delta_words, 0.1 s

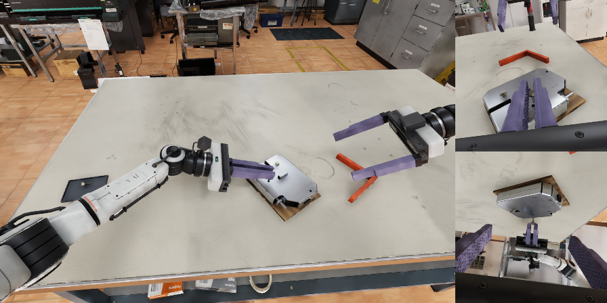R 303 398 393, -85 53 3, -3 0 -100, 128. L 113 466 389, 97 25 6, 6 0 -100, 9. Base. Camera 1307, 0 70 71, 100 0 0

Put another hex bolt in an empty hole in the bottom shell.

L down 2 close 9 B500500500
